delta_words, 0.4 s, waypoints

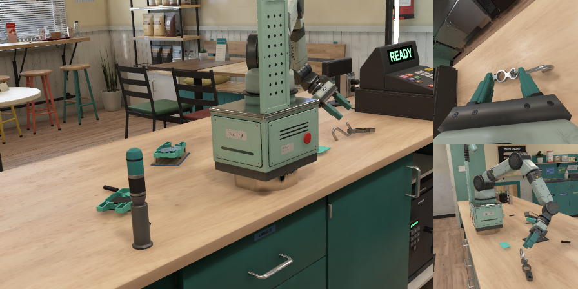R 456 451 2097, 69 65 -30, -67 44 -60, 54. Camera 552, -1 26 97, 100 5 0

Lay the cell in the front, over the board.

R right 19 up 1 away 5 tipnear 10 ccw 16 tipleft 17
